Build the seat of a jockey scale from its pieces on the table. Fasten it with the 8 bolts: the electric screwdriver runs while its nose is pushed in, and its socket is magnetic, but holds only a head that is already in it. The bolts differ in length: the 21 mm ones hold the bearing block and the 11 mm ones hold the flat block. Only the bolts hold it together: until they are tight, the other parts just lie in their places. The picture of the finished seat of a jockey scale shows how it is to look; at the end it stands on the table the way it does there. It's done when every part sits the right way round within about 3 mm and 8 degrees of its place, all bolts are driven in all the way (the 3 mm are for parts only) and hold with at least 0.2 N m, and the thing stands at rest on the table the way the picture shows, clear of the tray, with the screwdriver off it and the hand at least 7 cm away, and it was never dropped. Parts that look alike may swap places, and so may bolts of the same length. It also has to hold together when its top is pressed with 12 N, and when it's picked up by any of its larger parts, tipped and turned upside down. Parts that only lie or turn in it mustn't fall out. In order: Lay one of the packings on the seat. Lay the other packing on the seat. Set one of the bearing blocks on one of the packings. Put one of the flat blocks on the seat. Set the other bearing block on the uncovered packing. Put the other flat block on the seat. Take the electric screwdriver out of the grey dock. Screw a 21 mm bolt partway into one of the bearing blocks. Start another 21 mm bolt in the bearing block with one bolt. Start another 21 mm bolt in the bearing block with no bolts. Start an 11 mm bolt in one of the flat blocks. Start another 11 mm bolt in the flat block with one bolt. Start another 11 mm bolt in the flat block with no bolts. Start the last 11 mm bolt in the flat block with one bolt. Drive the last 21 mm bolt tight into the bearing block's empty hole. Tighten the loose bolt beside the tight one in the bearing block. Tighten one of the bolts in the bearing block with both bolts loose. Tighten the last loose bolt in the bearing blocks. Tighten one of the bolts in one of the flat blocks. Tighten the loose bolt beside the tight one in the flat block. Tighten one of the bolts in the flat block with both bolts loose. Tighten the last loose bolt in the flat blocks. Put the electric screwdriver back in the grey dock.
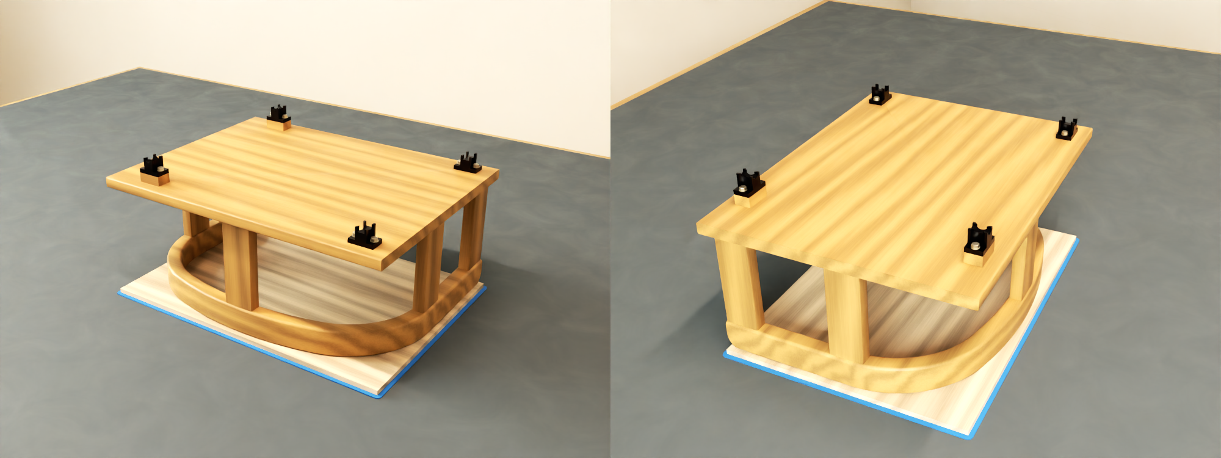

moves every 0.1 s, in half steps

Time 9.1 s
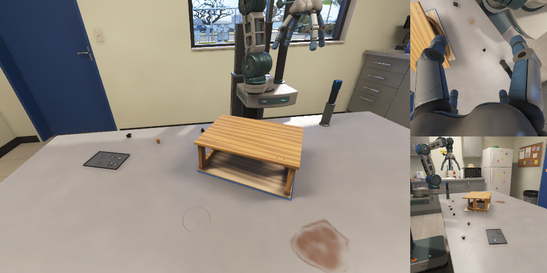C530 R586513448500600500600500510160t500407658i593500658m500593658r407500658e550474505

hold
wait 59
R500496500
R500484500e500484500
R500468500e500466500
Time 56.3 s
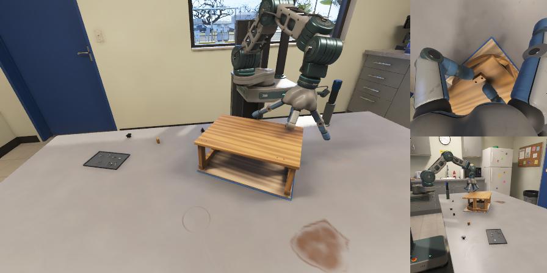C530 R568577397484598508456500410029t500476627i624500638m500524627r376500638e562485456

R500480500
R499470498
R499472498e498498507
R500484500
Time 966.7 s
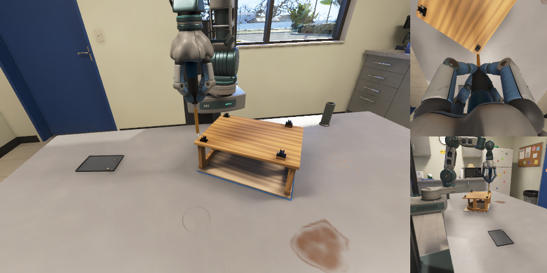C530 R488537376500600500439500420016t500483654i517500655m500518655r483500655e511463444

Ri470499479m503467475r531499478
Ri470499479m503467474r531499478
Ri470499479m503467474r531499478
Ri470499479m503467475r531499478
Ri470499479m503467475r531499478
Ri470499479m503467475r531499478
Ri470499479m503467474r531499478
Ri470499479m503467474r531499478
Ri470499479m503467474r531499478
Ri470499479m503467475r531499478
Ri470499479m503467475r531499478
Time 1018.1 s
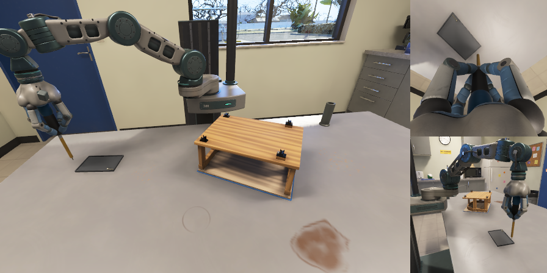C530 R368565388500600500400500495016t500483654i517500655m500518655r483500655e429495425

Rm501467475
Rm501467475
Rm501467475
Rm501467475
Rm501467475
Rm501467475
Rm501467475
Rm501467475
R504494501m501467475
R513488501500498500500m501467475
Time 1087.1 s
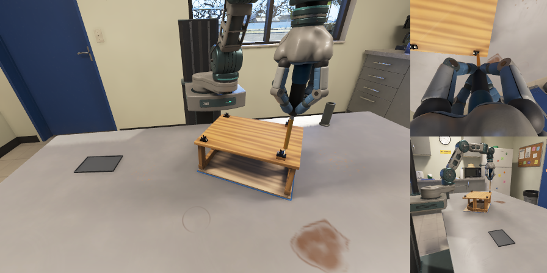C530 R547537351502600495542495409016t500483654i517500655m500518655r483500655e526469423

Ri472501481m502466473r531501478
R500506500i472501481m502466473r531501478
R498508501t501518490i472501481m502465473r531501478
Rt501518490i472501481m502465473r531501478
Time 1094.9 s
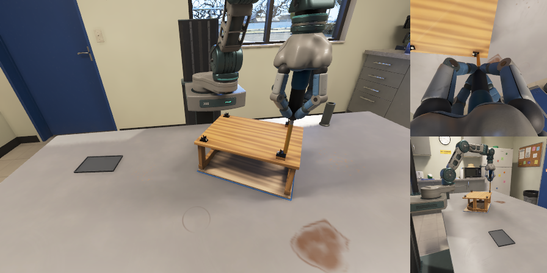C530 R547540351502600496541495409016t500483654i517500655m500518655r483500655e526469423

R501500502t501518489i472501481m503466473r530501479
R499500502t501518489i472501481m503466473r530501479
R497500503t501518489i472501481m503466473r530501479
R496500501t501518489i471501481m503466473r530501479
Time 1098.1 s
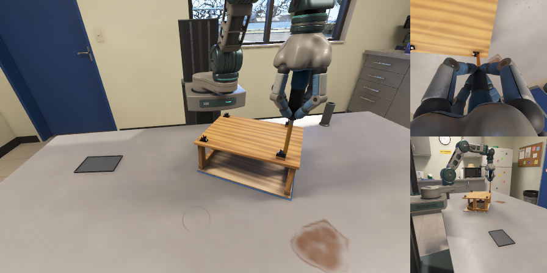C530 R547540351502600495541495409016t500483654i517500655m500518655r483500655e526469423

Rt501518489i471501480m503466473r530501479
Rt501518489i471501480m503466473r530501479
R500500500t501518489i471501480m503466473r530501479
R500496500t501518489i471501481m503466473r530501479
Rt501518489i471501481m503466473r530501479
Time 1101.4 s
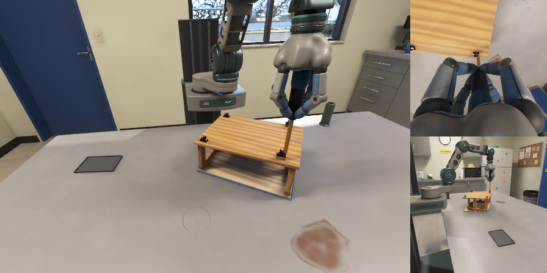C530 R547540351502600495542495409016t500483654i517500655m500518655r483500655e526469423

R499500498t501518489m503466473
R504500499t501518489m503466473
R504500501t501519489m503466473
R503500503t501519489m503466473
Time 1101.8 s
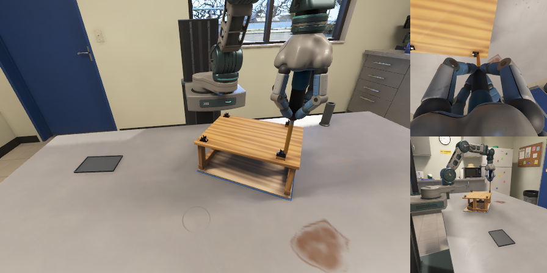C530 R547540351502600496541495409016t500483654i517500655m500518655r483500655e526469423

R501498504t501519489m503466473
R499498504t501519489m503466473
R496498501t501519489m503466473
R494498500t501519489m503466473
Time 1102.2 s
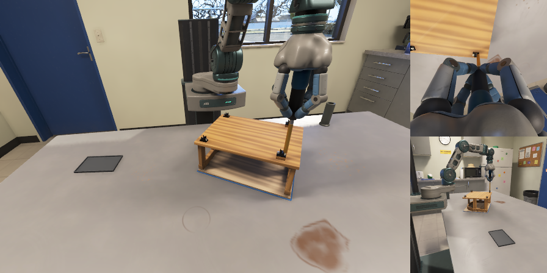C530 R547540351502600495541495409016t500483654i517500655m500518655r483500655e526469424

R493498498t501519489m503466473
R497498497t501519489m503466473
R501498496t501519489m503466473
R503498497t501519489m503466473
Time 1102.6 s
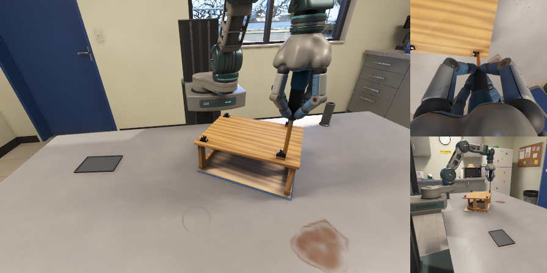C530 R547540350502600496541495409016t500483654i517500655m500518655r483500655e526469423

R504498499t501519489m503466473
R501498504t501519489m503466473
R499498504t501519489m503466473
Rt501519489m503466473
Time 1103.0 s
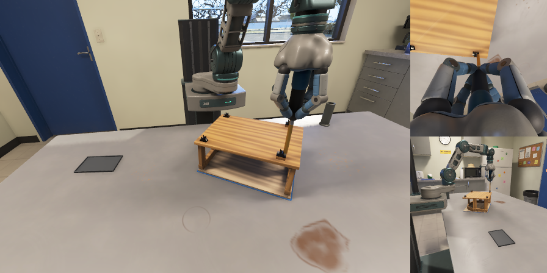C530 R547540351502600496541495409016t500483654i517500655m500518655r483500655e526469423

R498498501t501519489m503466473
Rt501519489m503466473
Rt501519489m503466473
Rt501519489m503466473
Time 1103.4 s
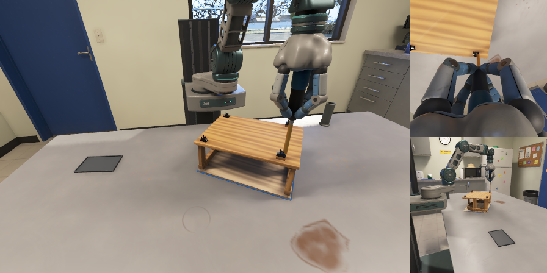C530 R547540351502600496541495409016t500483654i517500655m500518655r483500655e526469423

R498500501t501519489m503466473
R498504501t501519489m503466473
R498506501t501519489m503466473
R501510502t501519489m503466473
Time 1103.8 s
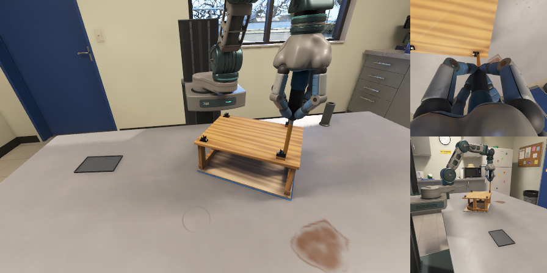C530 R547540351502600495541495409016t500483654i517500655m500518655r483500655e526469423

Rm503466473
Rm503466473
R498506501m503466473
Rm503466473
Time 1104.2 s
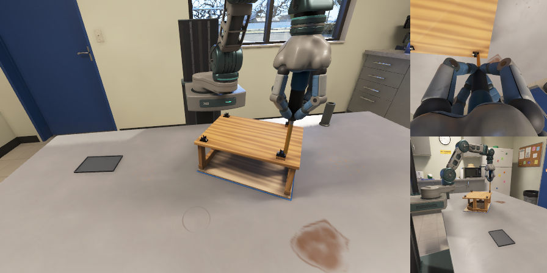C530 R547541351502600495541495409016t500483654i517500655m500518655r483500655e526469423

Rm503466473
Rm503466473
Rm503466473
Rm503466473
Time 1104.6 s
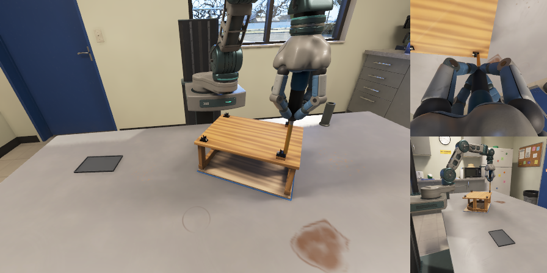C530 R547541351502600495541495409016t500483654i517500655m500518655r483500655e526469423

Rm503466473
Rm503466473
Rm503466473
Rm503466473
Rm503466473
Rm503466473
Rm503466473
Rm503466473
R500508500m503466473
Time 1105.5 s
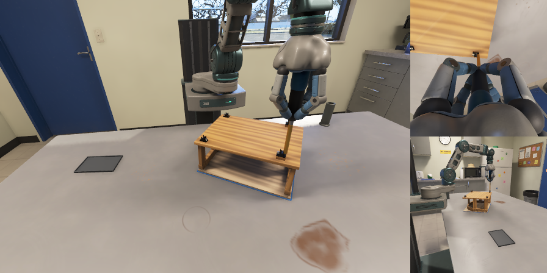C530 R547541351502600495541495409016t500483654i517500655m500518655r483500655e526469423

Rt501519489m503466474
R500510500t501519489m503466474
R500510500t501519489m503466474
R499510498t501519489m503466474
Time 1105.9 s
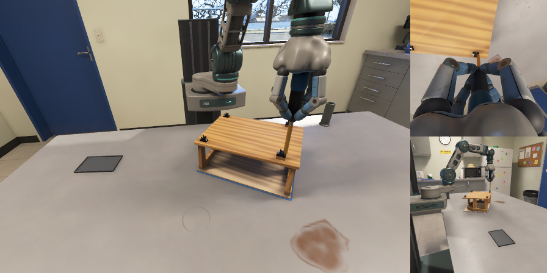C530 R547541351502600495541495409016t500483654i517500655m500518655r483500655e526469423

Rt501519489m503466474
Rt501519489m503466474
R500510500t501519489m503466474
Rt501519489m503466474
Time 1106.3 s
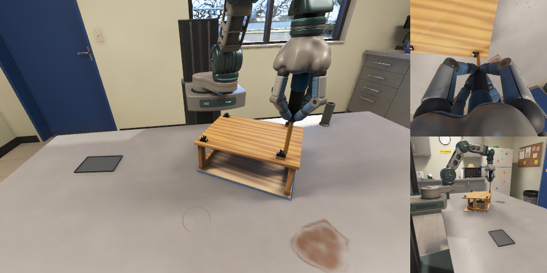C530 R547541351502600495541495409016t500483654i517500655m500517655r483500655e526469423

Rt501519489m503466474
Rt501519489m503466474
Rt501519489m503466474
R500510500t501519489m503466474
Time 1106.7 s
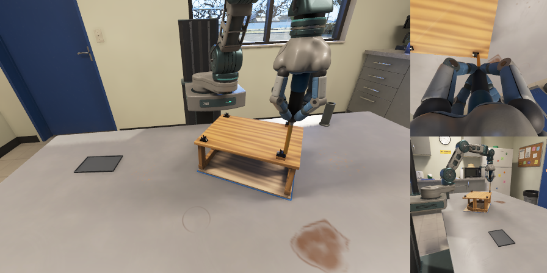C530 R547541351502600495541495409016t500483654i517500655m500518655r483500655e526469423

Rt501519489m503466474
Rt501519489m503466474
Rt501519489m503466474
Rt501519489m503466474
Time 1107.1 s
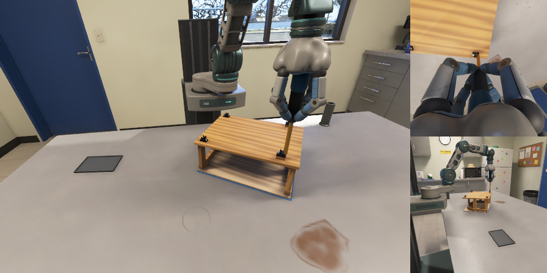C530 R547542351502600495541495409016t500483654i517500655m500518655r483500655e526469423

Rt501519489m503466474
Rt501519489m503466474
Rt501519489m503466474
Rt501519489m503466474
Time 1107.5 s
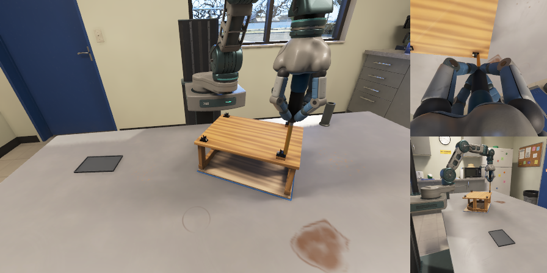C530 R547542351502600495541495409016t500483654i517500655m500518655r483500655e526469423

Rt501519489m503466474r529500480
R500510500t501519489m503466474
Rt501519489m503466474
Rt501519489m503466474
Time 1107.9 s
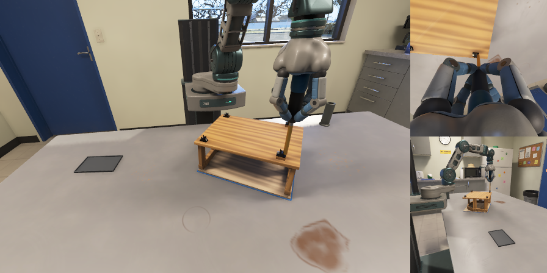C530 R547542351502600495541495409016t500483654i517500655m500518655r483500655e526469423

Rt501519489m503466474
Rt501519489m503466474
Rt501519489m503466474
Rt501519489m503466474
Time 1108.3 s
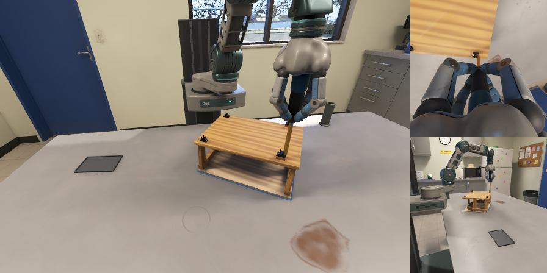C530 R547542351502600495541495409016t500483654i517500655m500518655r483500655e526469423

R500510500t501519489m503466474
Rt501519489m503466474
Rt501519489m503466474
Rt501519489m503466474
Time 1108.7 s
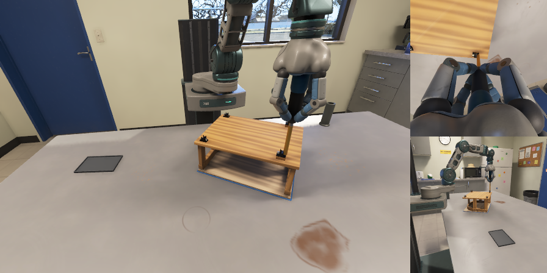C530 R547542351502600495541495409016t500483654i517500655m500517655r483500655e526469423

Rt501519489m503466474
Rt501519489m503466474
Rt501519489m503466474
Rt501519489m503466474
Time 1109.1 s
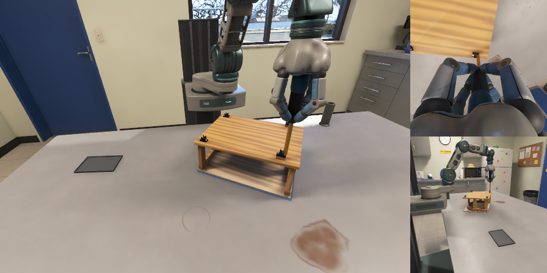C530 R547542351502600495541495409016t500483654i517500655m500517655r483500655e526469423

Rt501519489m503466474
Rt501519489m503466474
Rt501519489m503466474
R500510500t501519489m503466474
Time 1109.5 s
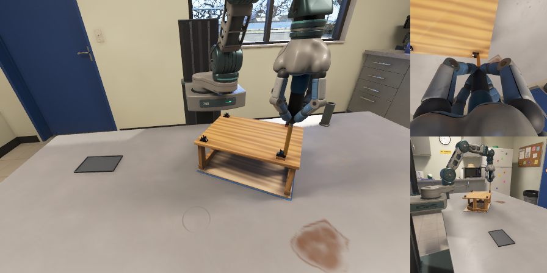C530 R547542351502600495541495409016t500483654i517500655m500517655r483500655e526469423

Rt501519489m503466474
Rt501519489m503466474
R499508498t501519489m503466474
Rt501519489m503466474
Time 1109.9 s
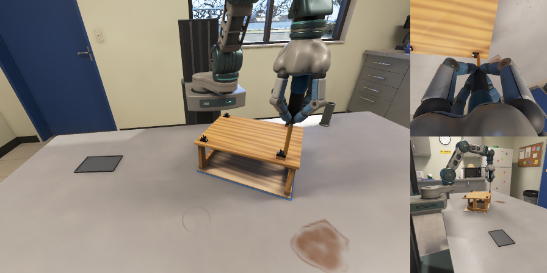C530 R547542351502600495541495409016t500483654i517500655m500517655r483500655e526470423

R500510500t501519489m503466474
Rt501519489m503466474
Rt501519489m504466474
Rt501519489m504466474
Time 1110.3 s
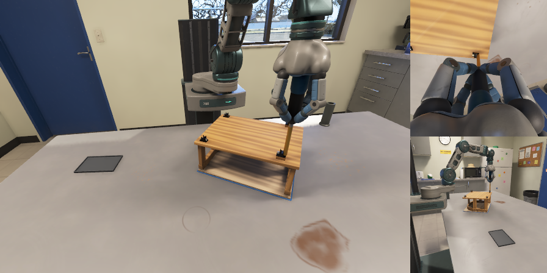C530 R547542351502600495541495409016t500483654i517500655m500517655r483500655e526470423

Rt501519489m504466474
Rt501519489m504466474
Rt501519489m504466474
Rt501519488m504466474
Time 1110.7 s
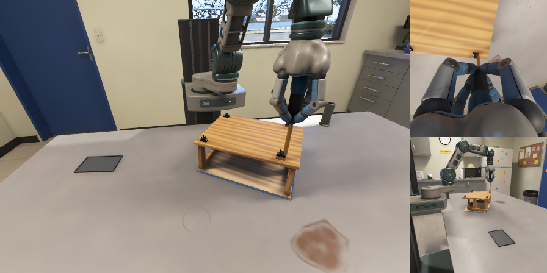C530 R547543351502600495541495409016t500483654i517500655m500517655r483500655e526470423

Rt501519488m504466474
Rt501519489m504466474
Rt501519489m504466474
Rt501519489m504466474
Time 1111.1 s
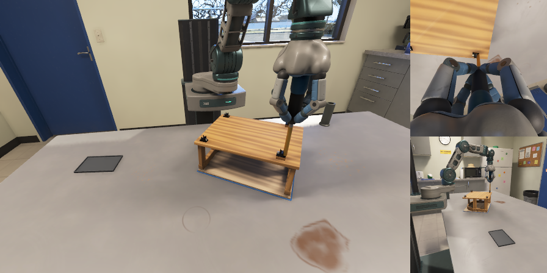C530 R547543351502600495541495409016t500483654i517500655m500517655r483500655e526470423

Rt501519489m504466474
Rt501519489m504466474
Rt501519489m504466474
Rt501519489m504466474
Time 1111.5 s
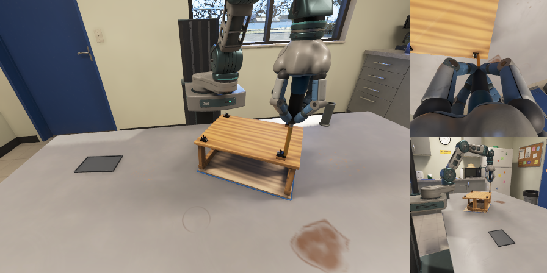C530 R547543351502600495542495409016t500483654i517500655m500518655r483500655e526470423

Rt501519489m504466474
Rt501519489m504466474
R500508500t501519489m504466474
Rt501519489m504466474
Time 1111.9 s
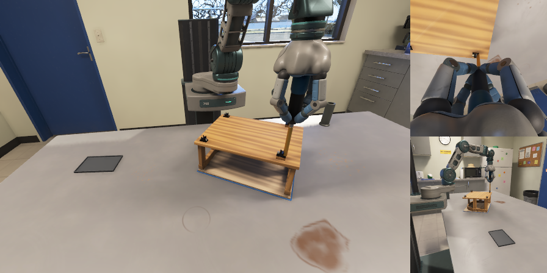C530 R547543351502600495542495410016t500483654i517500655m500518655r483500655e527470423

Rt501519489m504466474
Rt501519488m504466474
Rt501519488m504466474
Rt501519489m504466474
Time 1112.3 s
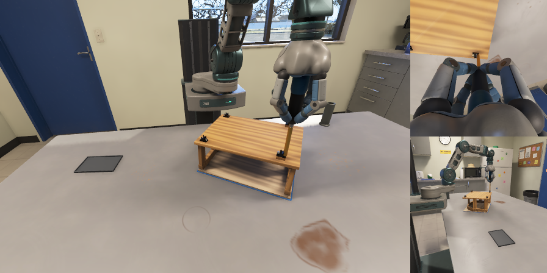C530 R547543351502600495542495409016t500483654i517500655m500517655r483500655e527470423

Rt501519489m504466474
Rt501519489m504466474
Rt501519489m504466474
Rt501519488m504466474
Rt501519488m504466474
Rt501519489m504466474
Rt501519489i470500480m504466474
Rt501519489m504466474
R500504500t501519489m504466474
R500498500t501519489m504466474
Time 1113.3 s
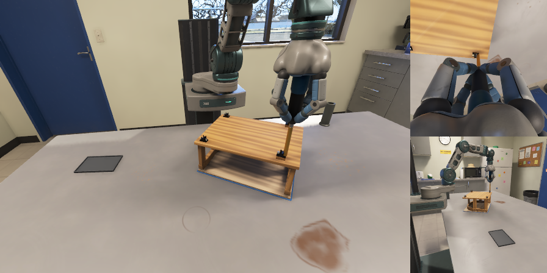C530 R547542351502600495541495409016t500483654i517500655m500518655r483500655e527470423

R500492500t501519489m504466474
R500486500t501519488m504466474
R500474500t501519488m504466474
R496466501t501519488m504466474
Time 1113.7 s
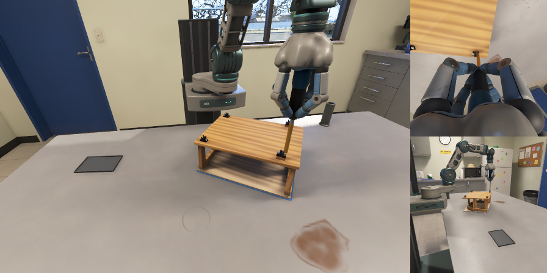C530 R547539351502600496541495409016t500483654i517500655m500518655r483500655e526469423

R487476506t501519488m504466474
R480488510t501519488m504466474
R478496512t501519488m504466474
R484498509t501519488m504466474
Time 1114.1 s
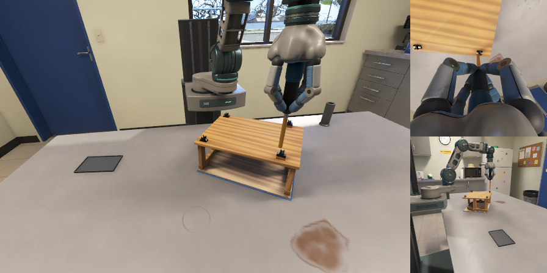C530 R543536352502600495541495409016t500483654i517500655m500518655r483500655e524468425

Rt501519488m504466474
Rt501519488m504466474
Rt501519488m504466474
Rt501519488m504466474
Rt501519488m504466474
Rt501519488m504466474
Rt501519488m504466474
Rt501519488m504466474
Rt501519488m504466474
Rt501519488m504466474
Rt501519488m504466474
Rt501519488m504466474
Rt501519488m504466474
R498498501t501519488m504466474
